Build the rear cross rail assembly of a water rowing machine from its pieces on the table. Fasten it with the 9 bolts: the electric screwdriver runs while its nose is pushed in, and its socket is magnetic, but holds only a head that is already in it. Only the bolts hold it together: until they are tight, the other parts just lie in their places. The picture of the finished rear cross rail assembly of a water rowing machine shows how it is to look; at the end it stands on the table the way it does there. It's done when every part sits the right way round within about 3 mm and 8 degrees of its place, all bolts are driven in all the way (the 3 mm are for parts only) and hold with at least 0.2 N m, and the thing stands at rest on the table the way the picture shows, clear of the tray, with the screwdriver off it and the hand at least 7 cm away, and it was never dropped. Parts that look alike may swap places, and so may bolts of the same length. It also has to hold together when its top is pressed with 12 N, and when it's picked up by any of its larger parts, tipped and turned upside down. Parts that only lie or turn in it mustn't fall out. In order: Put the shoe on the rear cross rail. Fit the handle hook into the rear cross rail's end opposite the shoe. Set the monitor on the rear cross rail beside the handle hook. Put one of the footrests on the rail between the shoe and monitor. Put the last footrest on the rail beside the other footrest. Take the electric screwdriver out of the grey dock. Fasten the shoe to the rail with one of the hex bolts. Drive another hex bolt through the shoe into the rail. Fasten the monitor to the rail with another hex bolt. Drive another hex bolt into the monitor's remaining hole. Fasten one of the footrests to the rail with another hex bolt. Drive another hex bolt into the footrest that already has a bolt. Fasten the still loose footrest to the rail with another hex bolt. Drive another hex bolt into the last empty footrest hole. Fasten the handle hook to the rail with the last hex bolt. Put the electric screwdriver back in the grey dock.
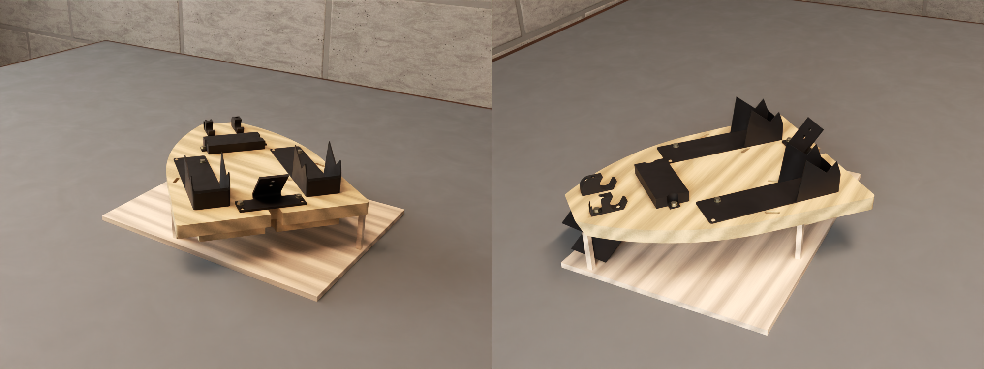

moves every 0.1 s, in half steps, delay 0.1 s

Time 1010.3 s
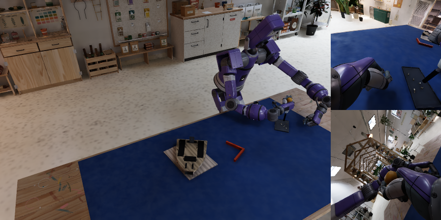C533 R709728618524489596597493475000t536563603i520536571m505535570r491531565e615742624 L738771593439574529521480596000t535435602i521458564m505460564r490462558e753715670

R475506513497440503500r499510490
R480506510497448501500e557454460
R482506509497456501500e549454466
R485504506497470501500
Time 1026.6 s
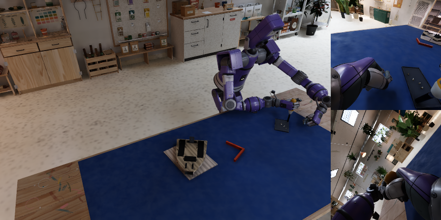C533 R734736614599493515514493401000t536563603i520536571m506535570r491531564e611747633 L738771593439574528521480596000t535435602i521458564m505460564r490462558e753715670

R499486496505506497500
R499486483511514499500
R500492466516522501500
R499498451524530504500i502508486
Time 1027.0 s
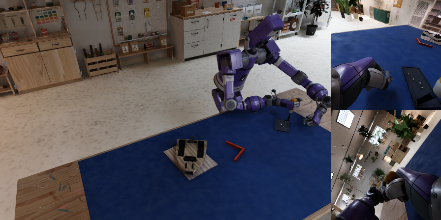C533 R734734612599491508508499400000t536563603i520536571m506535570r491531564e612748633 L738771593439574528521480596000t535435602i521458564m505460564r490462558e753715670

R498504442528536505500
R495506439529540507500
R490510440531542508500
R485512443532540506500
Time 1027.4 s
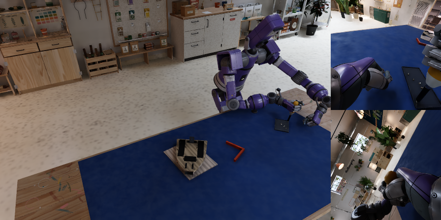C533 R733735599598495481483518403000t536563603i520536571m506535570r491531564e618749637 L738771593439574528521480596000t535435602i521458564m505460564r490462558e753715670

R481516443532540506500
R478518444531540508500
R476518450529540507500e547492509
R471522453530540506500e542486493
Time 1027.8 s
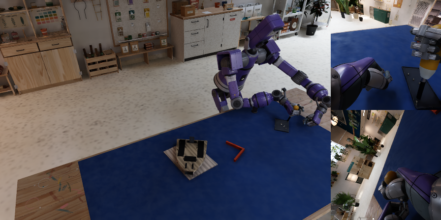C533 R729740586589506455456537418000t536563603i520536571m506535570r491531564e627749641 L738771593439574528521480596000t535435602i521458564m505460564r490462558e753715670

R468524456532540506500e535480476
R465526459532540506500e533476464
R461528464532540506500e530474461
R457530469532540506500e525472462
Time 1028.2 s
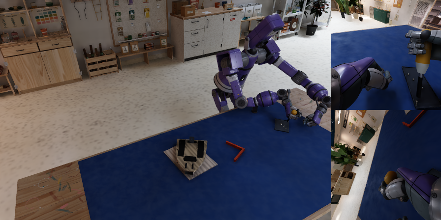C533 R722746576573521435435550443000t536563603i520536571m506535570r491532564e634746637 L738771593439574529521480596000t535435602i521458564m505460564r490462558e753715670

R454530472532540506500e523472463
R453532476532540506500e522472465
R451534482534540507500e519472466
R452534486534540507500e517472468
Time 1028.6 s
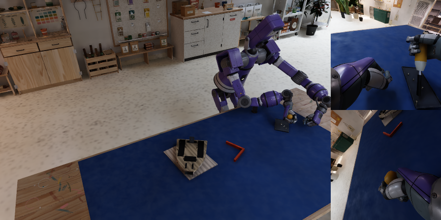C533 R711753571551538423421556475000t536563603i520536571m506535570r491532564e639740630 L738771593439574528521480596000t535435602i521458564m505460564r490462558e753715670

R449534490532540506500e516478478
R449532496532540506500
R455530502530534506500
R467528506523528506500
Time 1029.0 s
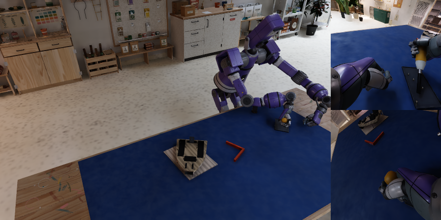C533 R700761569527557422417555511000t536563603i520536571m506535570r491532564e642736626 L738771593439574528521480596000t535435602i521458564m505460564r490462558e753715670

R481526506516520503500m499509488r498510491
R494522506
R500518506
R501512504502500501500r499510491
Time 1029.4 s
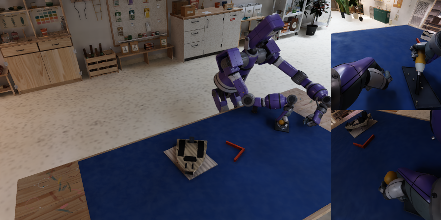C533 R696767570518564425418552525000t536563603i520536571m505535570r490532564e644736628 L738771593439574528521480596000t535435602i521458564m505460564r490462558e753715670

R501508503m500509488
R502504501502500501500i501508486
R500502500
Rr500510492
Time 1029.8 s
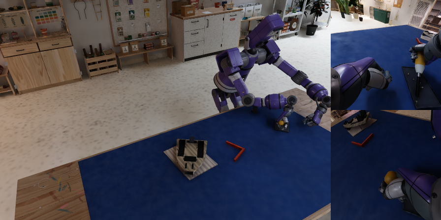C533 R696768571518565426419552526000t536563603i520536571m505534570r490531564e645736628 L738771593439574528521480596000t535435602i521458564m505460564r490462558e753715670

hold
Rm501509488
hold
hold
hold
hold
hold
hold
Rm500509488
hold
hold
Rr499510492
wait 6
Rm499509488
hold
Rr498510492
R506500502
R509500505m500509488
R508498507498500499500
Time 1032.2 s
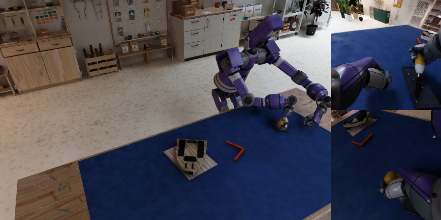C533 R697768571518565426419552526000t536563603i520536571m505534570r490532564e645736629 L738771593439574528521480596000t535435602i521458564m505460564r490462558e753715670

R506498508r499510492
R506500506
R506502506
R507500504
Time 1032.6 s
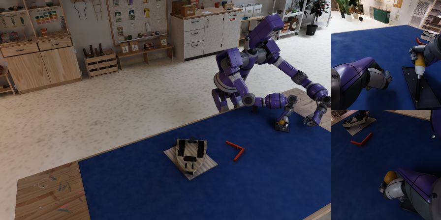C533 R698768572519565426419553526000t536563603i520536571m505535570r490532564e646736629 L738771593439574528521480596000t535435602i521458564m505460564r490462558e753715670

R505500504
R503500503m501509488
R503502503
R506500502498500499500r500510491
